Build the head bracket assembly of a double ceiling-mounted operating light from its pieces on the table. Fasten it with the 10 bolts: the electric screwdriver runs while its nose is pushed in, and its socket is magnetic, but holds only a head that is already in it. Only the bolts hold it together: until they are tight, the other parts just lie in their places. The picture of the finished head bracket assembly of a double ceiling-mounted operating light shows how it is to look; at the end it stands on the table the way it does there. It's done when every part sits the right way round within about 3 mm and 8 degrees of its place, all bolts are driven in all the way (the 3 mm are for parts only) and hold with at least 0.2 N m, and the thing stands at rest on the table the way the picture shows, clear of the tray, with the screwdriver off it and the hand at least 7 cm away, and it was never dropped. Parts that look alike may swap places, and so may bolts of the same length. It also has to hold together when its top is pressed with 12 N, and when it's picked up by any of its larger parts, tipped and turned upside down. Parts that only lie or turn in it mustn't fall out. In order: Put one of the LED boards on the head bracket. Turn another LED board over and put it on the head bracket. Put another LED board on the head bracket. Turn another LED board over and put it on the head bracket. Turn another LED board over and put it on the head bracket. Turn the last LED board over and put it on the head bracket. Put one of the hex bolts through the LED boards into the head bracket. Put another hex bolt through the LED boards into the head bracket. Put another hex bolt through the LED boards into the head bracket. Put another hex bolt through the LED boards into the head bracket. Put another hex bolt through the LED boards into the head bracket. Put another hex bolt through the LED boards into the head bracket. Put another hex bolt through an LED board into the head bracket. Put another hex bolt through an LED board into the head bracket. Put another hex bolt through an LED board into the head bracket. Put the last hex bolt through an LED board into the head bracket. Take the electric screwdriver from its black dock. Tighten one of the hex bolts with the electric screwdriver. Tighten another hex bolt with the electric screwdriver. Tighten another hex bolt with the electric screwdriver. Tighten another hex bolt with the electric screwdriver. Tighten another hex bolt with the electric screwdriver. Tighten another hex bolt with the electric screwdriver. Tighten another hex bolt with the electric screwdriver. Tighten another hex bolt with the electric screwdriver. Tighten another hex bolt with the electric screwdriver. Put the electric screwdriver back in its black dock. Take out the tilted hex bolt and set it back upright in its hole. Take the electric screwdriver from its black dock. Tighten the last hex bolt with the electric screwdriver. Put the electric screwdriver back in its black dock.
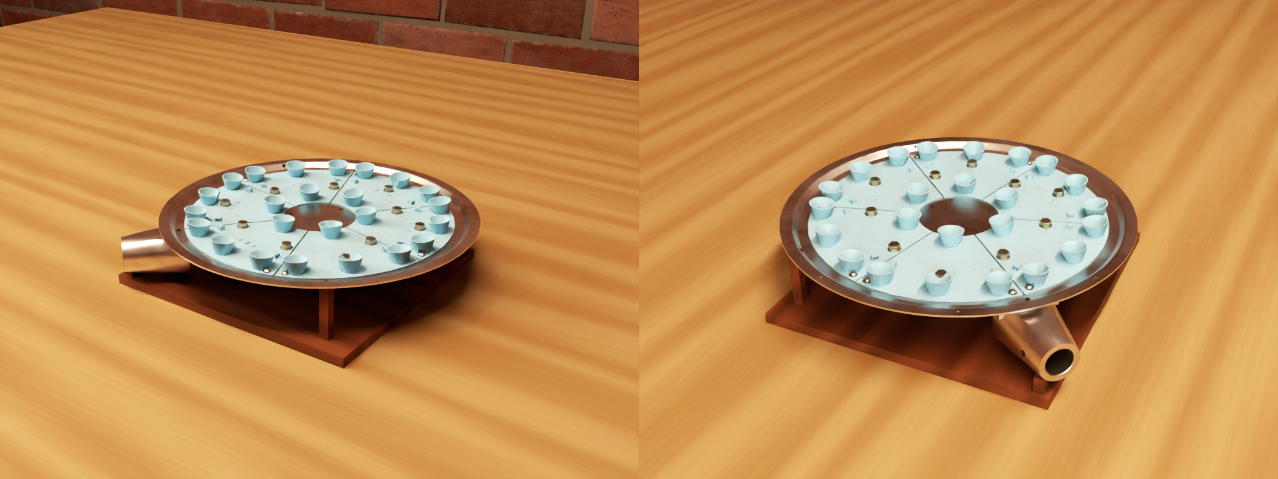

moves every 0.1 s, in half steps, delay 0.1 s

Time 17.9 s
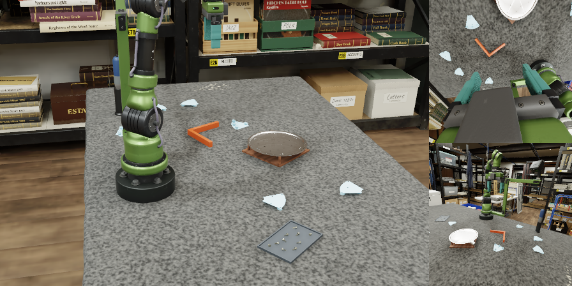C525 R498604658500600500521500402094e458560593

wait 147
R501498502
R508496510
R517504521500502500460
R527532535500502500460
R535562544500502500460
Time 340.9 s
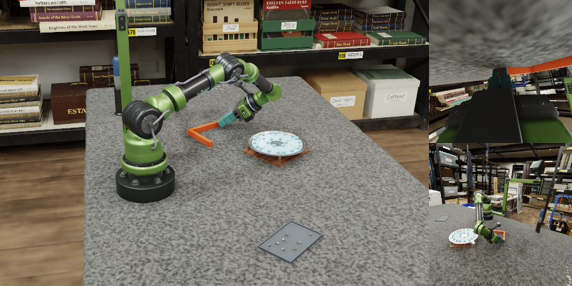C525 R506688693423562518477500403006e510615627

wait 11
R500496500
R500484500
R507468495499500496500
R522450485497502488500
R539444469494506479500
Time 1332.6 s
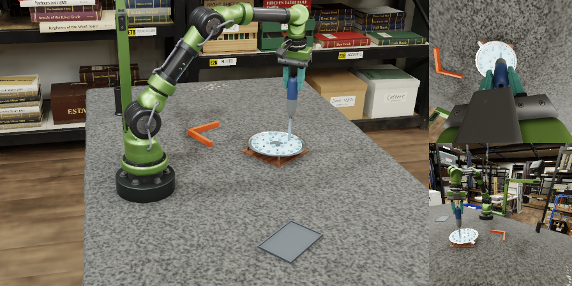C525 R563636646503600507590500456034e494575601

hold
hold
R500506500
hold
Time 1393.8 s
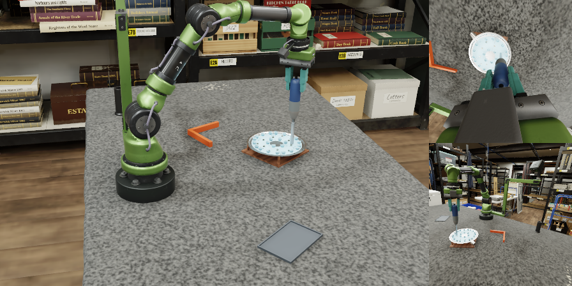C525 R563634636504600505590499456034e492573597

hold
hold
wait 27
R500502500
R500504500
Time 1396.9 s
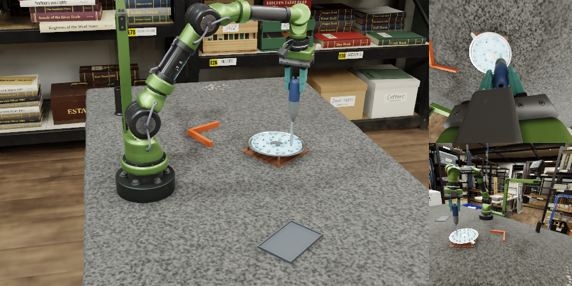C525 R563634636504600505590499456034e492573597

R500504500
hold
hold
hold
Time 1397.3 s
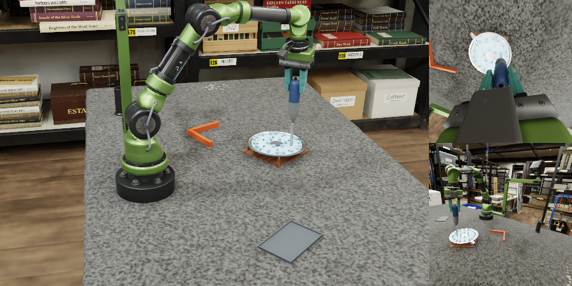C525 R563635636504600505590499456034e492573597

hold
hold
hold
hold
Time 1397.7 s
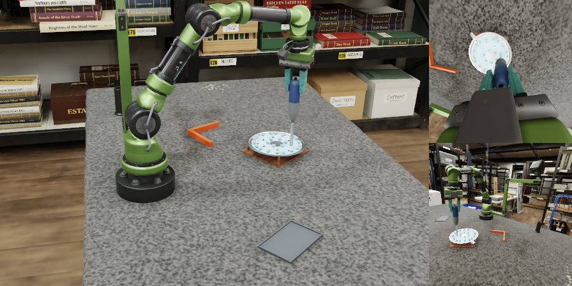C525 R563635636504600505590499456034e492573597

hold
hold
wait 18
R500498500500498500500
hold
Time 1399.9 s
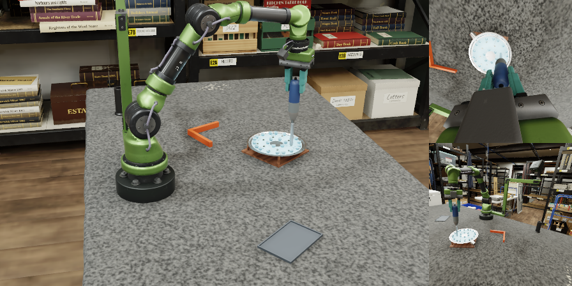C525 R563635636504600505590499456034e492573597

R501498502500498500500
hold
hold
hold
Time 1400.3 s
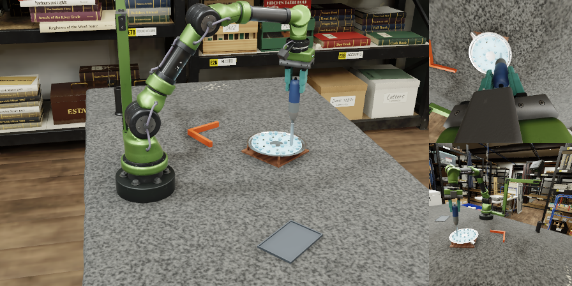C525 R563635636504600505591499458034e492573597

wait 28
R500500500
R500502500
R500506500
R500508500
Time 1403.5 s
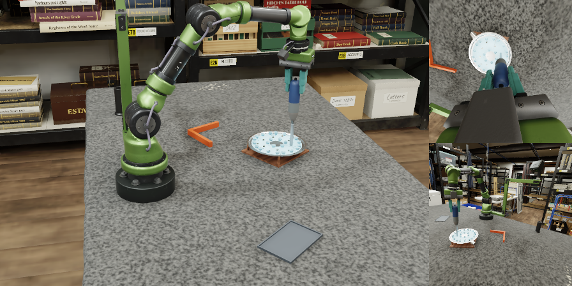C525 R563636636504600505591499458034e492573597

R500512500
R500512500
R500512500
R500512500
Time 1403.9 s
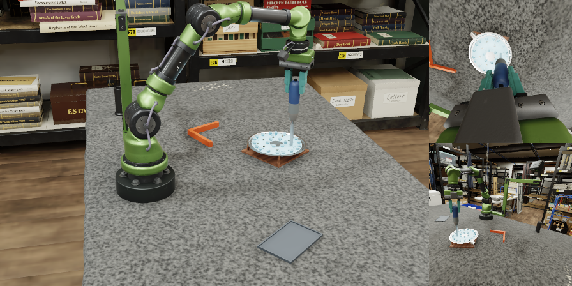C525 R563636636504600505591499458034e492573597

hold
hold
R500512500
hold
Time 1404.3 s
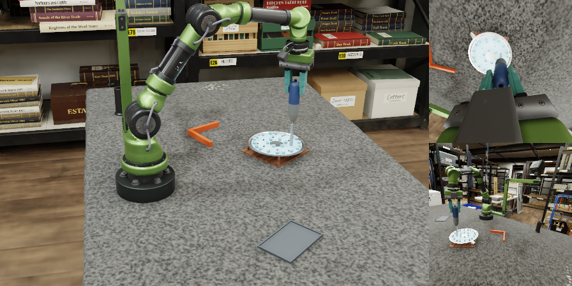C525 R563637636504600505591499458034e492573597

hold
hold
hold
hold
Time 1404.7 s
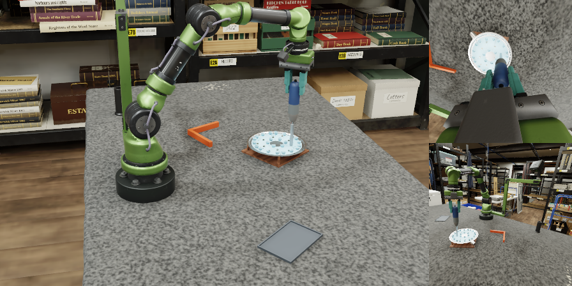C525 R563637636504600505591499458034e492573597

hold
hold
hold
hold
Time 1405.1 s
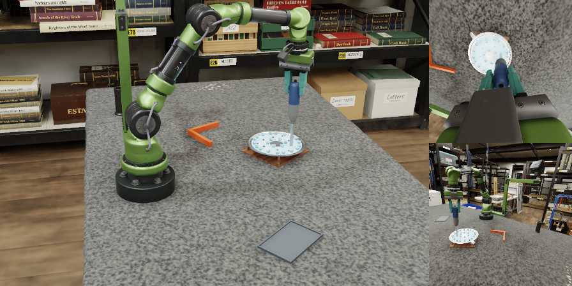C525 R563637636504600505591499458034e492573597

hold
hold
hold
hold
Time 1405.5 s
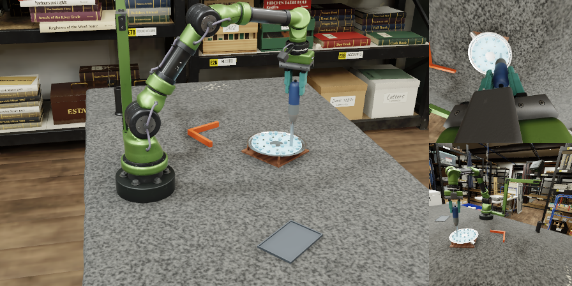C525 R563637636504600505591499458034e492573597

hold
hold
hold
hold
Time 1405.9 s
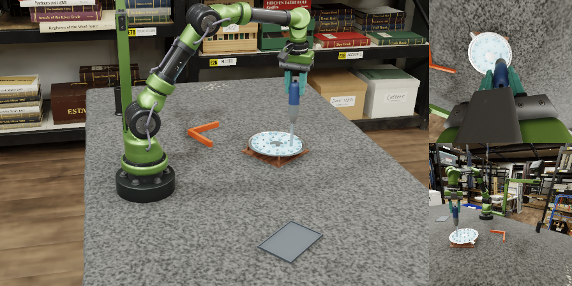C525 R563637636504600505591499458034e492573597

hold
hold
hold
hold
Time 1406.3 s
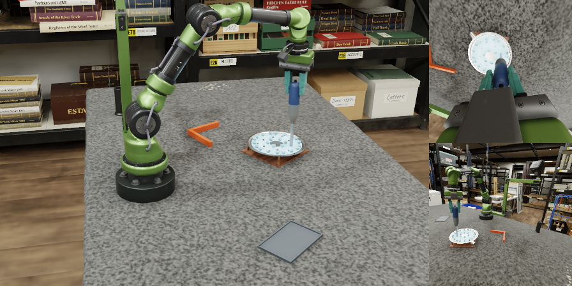C525 R563637636504600505591499458034e492573597

R500506500
R500502500
R500500500
R500500500
hold
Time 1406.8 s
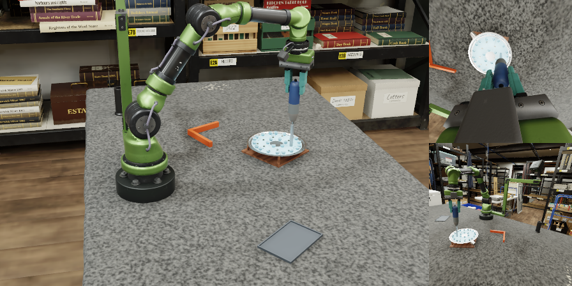C525 R563636636504600505591499458034e492573597

hold
hold
hold
hold
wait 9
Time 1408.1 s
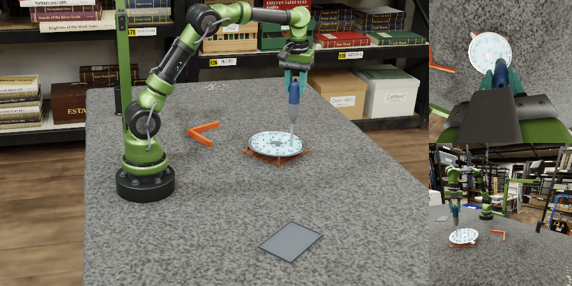C525 R563636636504600505591499458034e492573597

hold
hold
hold
hold
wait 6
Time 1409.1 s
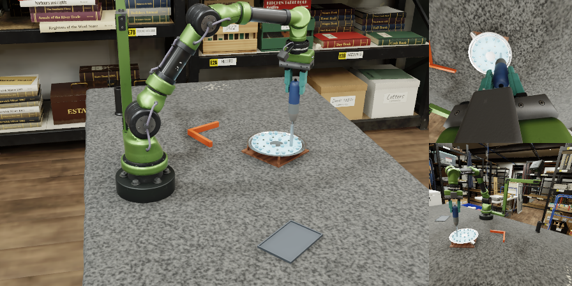C525 R563636636504600505591499458034e492573597

hold
hold
hold
hold
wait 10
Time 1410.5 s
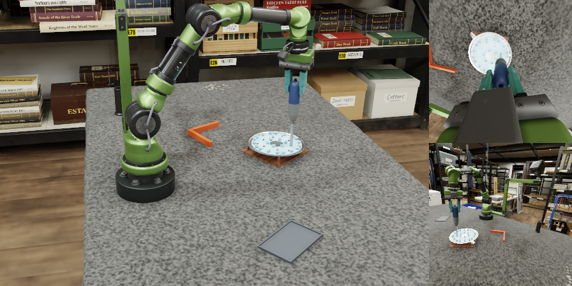C525 R563636636504600505591499458034e492573597

hold
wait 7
R496502501499500498500
R491500504498500494500
R483500507496500491500
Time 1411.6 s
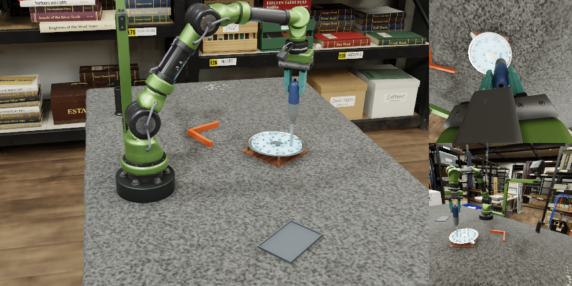C525 R562636637505600505591498458034e492573597

R478502509494500485500
R471502509493500483500
R471504509493500483500
R474506510493500483500
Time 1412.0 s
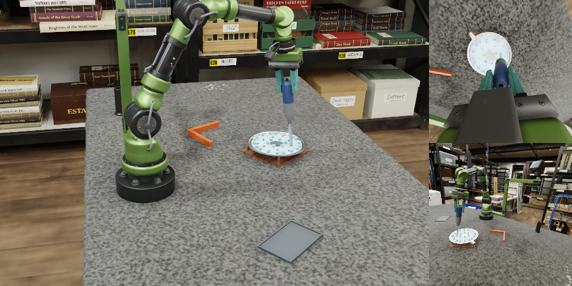C525 R557637638516599500589485458034e484568597

R472506511493500483500
R472506511493500483500
R474508510493500483500
R474510510493500483500
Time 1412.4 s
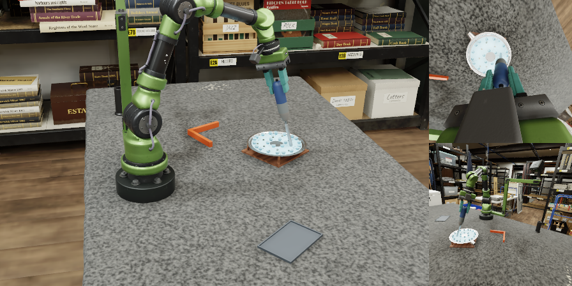C525 R551638641530595495586471459034e476565597

R474510510493500483500
R476512510494500485500
R478512509494500485500
R481510507496498489500
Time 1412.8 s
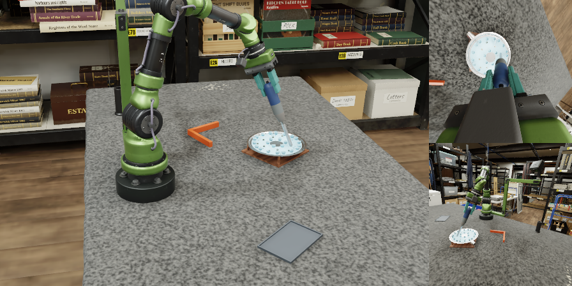C525 R545640643542590490582458461034e470563597

R489504504497498493500
R493498503
R494488502
R496486501
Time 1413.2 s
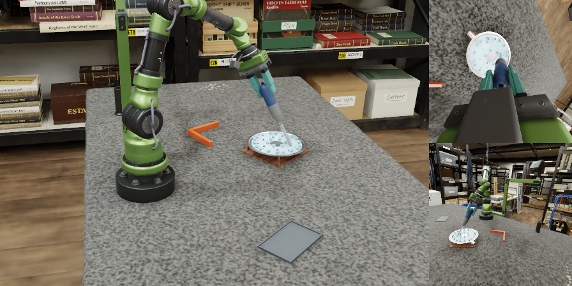C525 R543641644546588489580453463034e468563597

R498490501
hold
hold
hold
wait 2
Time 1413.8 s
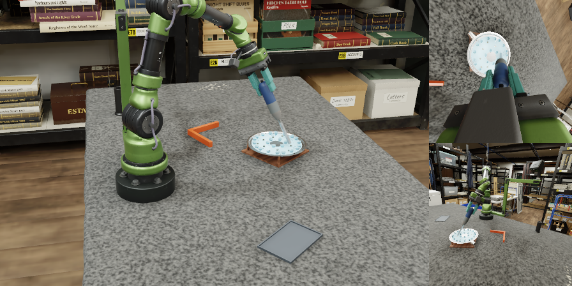C525 R542640644546588489580454462034e467562596

hold
hold
hold
hold
hold
hold
hold
R500498500499500498500
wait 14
R498494501
R496480501
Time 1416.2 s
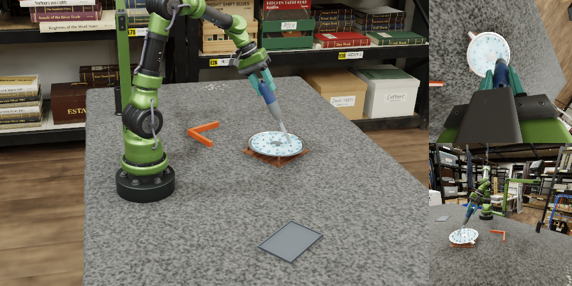C525 R542640644546588489580453462034e467562596

R491464504501496502500
R475446514502484506500
R456438524503472512500
R436444538503458518500
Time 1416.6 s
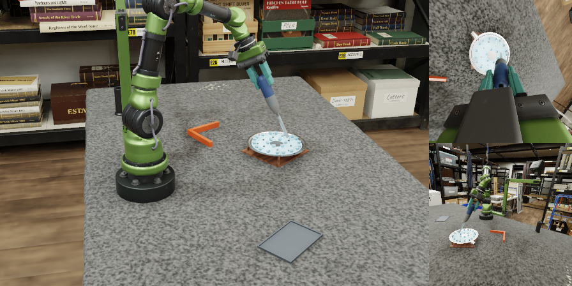C525 R540633646545589492583455466034e464561594

R425458549503448523500
R419472556501444523500
R417482563499444524500
R418490569496444523500
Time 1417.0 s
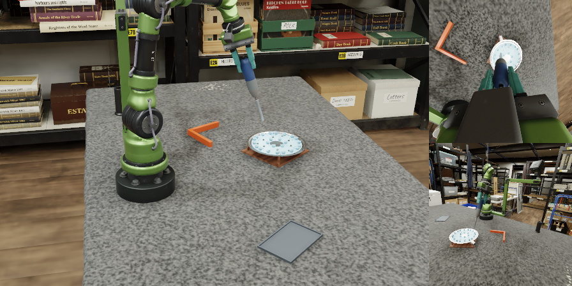C525 R524623656529595507596471498034e459560591

R419500573494444522500
R424512575491446521500
R432524572490452519500
R439542563491460516500
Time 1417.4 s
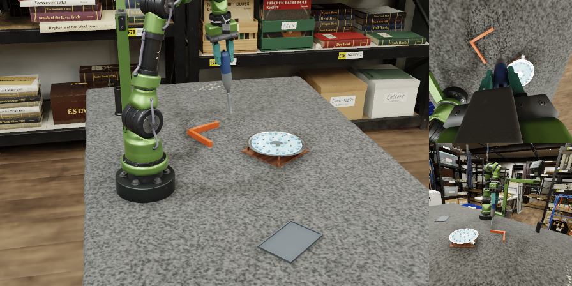C525 R507623671508599510591488539034e464562597

R451556550492468512500
R469558530496482506500
R486550514499494503500
R494540507
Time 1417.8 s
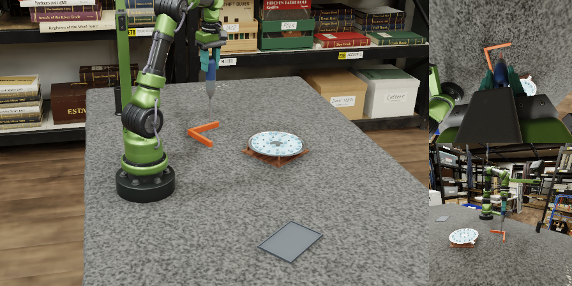C525 R496634682497600505580499560034e471566607

R498532505
R499522503
R500516500
R498512501
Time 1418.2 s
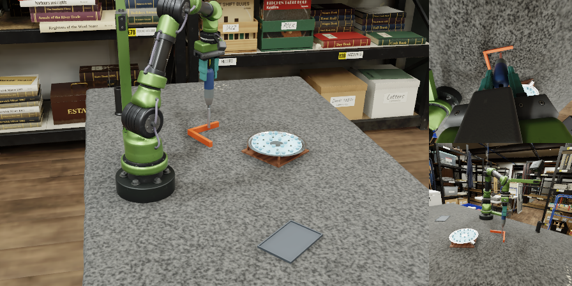C525 R495642683497600505580499560034e472567609

R498508501
hold
R500500500
hold
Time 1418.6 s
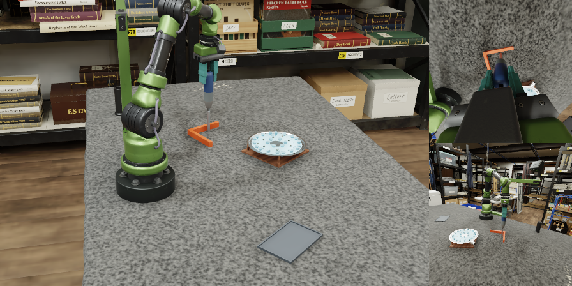C525 R495644683497600505580499560034e472567609

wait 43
R500498500501500502500
R498498501503500503500
R499498503506500504500
R500498504507500506500
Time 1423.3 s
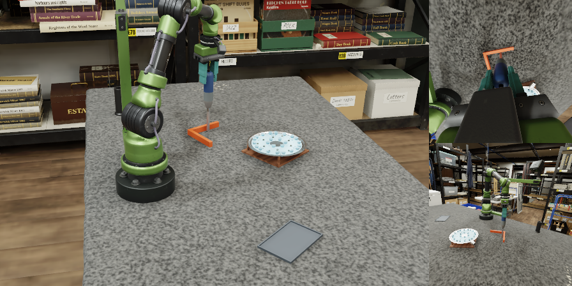C525 R495644684495600506580500560034e473567609

R500498504509500505500
R496498506512500508500
R494496507515498511500
R494496507518498512500
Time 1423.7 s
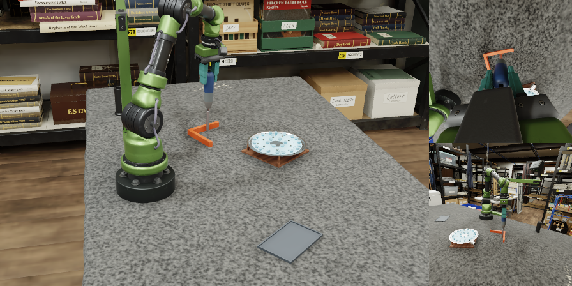C525 R495645684493599510580500560034e473567607

R492496507518500512500
R491496510519500514500
R493496509519500514500
R494496507516500513500
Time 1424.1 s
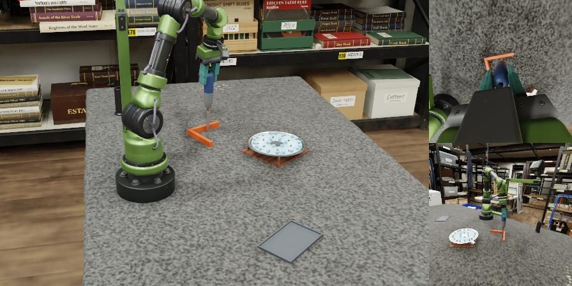C525 R495644684487598518580499560033e473566605

R495496509516500513500
R494496507516500513500
R494498507518500512500
R492496507518498512500
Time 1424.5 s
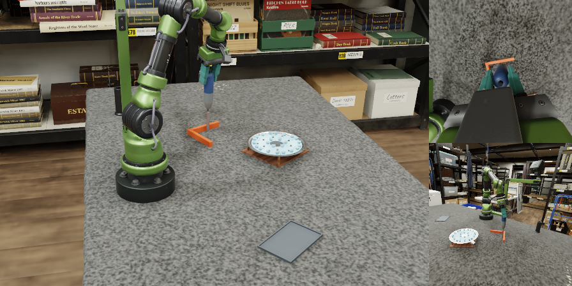C525 R495644685482595525580499560034e474566603

R496498506513498512500
R494498507516500513500
R493498505517500515500
R491498506519498514500
